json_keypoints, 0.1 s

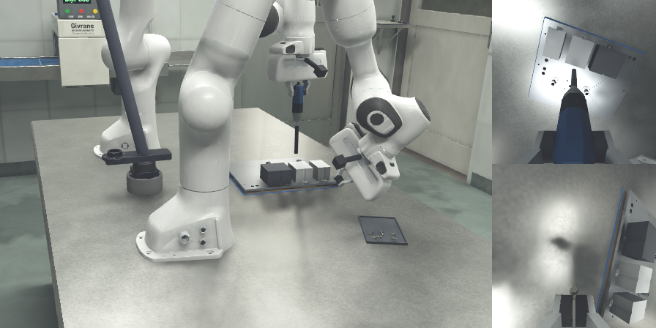R 458 -288 82, -46 47 -75, -18 78 59, 2. L 446 -40 267, 1 -8 -100, -97 -24 1, 30. Camera -304 -1487 591, 36 88 -32, 93 -37 3
{"right": {"points": [513.8, -344.0, 172.8, 460.3, -296.8, 75.6, 456.3, -279.3, 88.9]}, "left": {"points": [445.3, -30.5, 387.0, 421.9, -45.9, 267.6, 470.7, -33.8, 267.1]}}

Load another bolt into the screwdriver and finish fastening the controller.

{"right": {"points": [516.6, -335.7, 167.8, 452.9, -283.3, 79.8, 456.0, -263.2, 92.8]}, "left": {"points": [429.1, -54.6, 407.5, 425.3, -70.0, 288.1, 444.7, -65.2, 288.5]}}
